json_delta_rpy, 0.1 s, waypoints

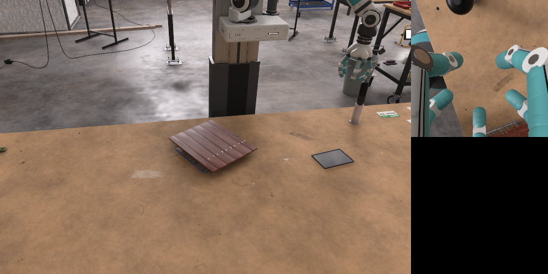R 461 423 269, -1 -9 -100, 50 -86 7, 70, tips 0 -43 147, 41 -13 147, 25 35 147, -25 35 147, -41 -13 147. Base. Camera 1742 -428 864, -82 11 -56, 14 99 0

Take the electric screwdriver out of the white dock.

{"arm": {"position": {"x": -5.3, "y": 52.0, "z": 0.6}, "rotation": {"roll": -0.6, "pitch": -0.5, "yaw": 0.0}, "thumb": {"thumb_x": 0.0, "thumb_y": 0.6, "thumb_z": -0.5}, "index": {"index_x": 0.4, "index_y": 0.2, "index_z": -0.8}, "middle": {"middle_x": 0.0, "middle_y": -0.2, "middle_z": -0.5}, "ring": {"ring_x": 0.2, "ring_y": 0.1, "ring_z": -0.5}, "little": {"little_x": 0.0, "little_y": -0.1, "little_z": -0.5}}}
